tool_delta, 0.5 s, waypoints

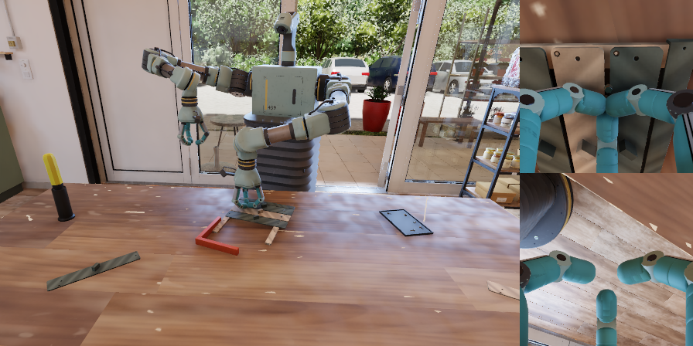R -255 338 1092, 0 100 0, -100 0 2, 21, tips 0 -19 133, 16 9 132, -16 10 133. L -34 499 892, 1 100 0, -18 0 98, 1, tips 0 7 132, 8 -4 133, -8 -4 131. Base. Camera 511, 1 38 92, 100 -2 0

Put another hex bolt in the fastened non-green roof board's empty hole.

R500500500500500500501t500500500i500500500m499499500 L500500502500500500508t500504500i503498500m497498500 B500500500
